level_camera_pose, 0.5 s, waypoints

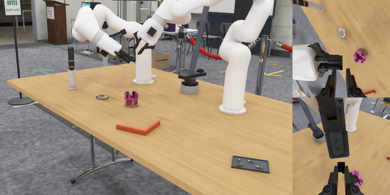R -90 287 1594, 82 57 1, 0 1 -100, 13. L -32 243 1599, -58 81 -12, 81 58 1, 20. Camera 510, 1 29 96, 100 -2 0
R478572648582557501500501400013 L492561650442581488581558501020

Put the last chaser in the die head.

R478572648582557501500501400000 L489565649443581488582557501014
